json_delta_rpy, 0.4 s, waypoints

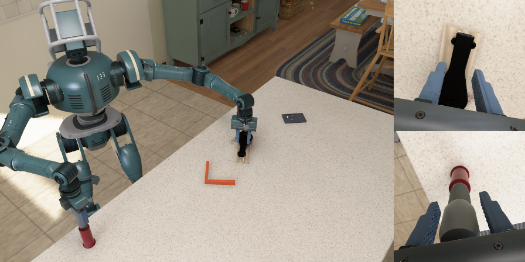R 573 -199 157, 0 0 -100, 95 32 -1, 56. L 448 569 102, 0 -1 -100, -64 -76 1, 37. Base. Camera 1568 -209 1199, -71 35 -61, 46 88 -4

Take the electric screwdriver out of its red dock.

{"right": {"position": {"x": 0.1, "y": -0.7, "z": -8.4}, "rotation": {"roll": 0.0, "pitch": -0.1, "yaw": 0.0}}, "left": {"position": {"x": -0.3, "y": -0.2, "z": 0.2}, "rotation": {"roll": 0.0, "pitch": -0.1, "yaw": -0.1}}, "base": {"forward": 0.0, "left": -0.3, "turn_left": 0.0}}
